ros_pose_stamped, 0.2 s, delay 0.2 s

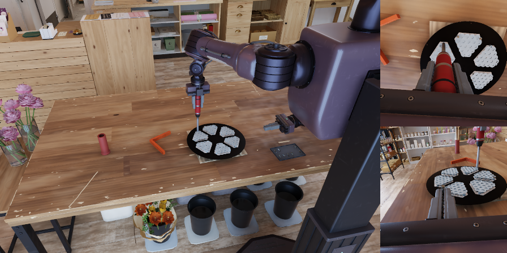R 452 -14 882, 0 99 -13, 100 0 0, 2. L 608 304 962, 0 -1 -100, 5 -100 1, 29. Base. Camera -520 563 1644, 80 -16 -58, -20 -98 -1
right_pose: {position: {x: 0.4516, y: -0.0141, z: 0.8823}, orientation: {x: -0.531, y: -0.531, z: -0.466, w: 0.467}}
right_gripper: {position: 0.0017}
left_pose: {position: {x: 0.6078, y: 0.3039, z: 0.9623}, orientation: {x: 1.000, y: 0.023, z: -0.002, w: 0.003}}
left_gripper: {position: 0.0294}
base: {forward: 0.0000, left: 0.0000, turn_left: 0.000}

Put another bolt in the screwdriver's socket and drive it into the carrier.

right_pose: {position: {x: 0.4513, y: -0.0139, z: 0.8824}, orientation: {x: -0.531, y: -0.531, z: -0.466, w: 0.468}}
right_gripper: {position: 0.0000}
left_pose: {position: {x: 0.6073, y: 0.3046, z: 0.9696}, orientation: {x: 1.000, y: 0.027, z: -0.001, w: -0.001}}
left_gripper: {position: 0.0003}
